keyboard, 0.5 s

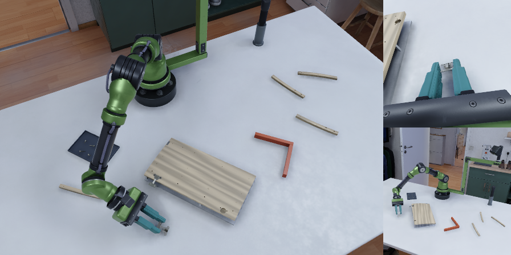R -101 936 337, 77 55 -33, -40 0 -92, 23. Camera 967, 0 81 59, 100 0 0

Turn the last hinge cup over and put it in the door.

> a2 f4 w1 i6 j14 x3
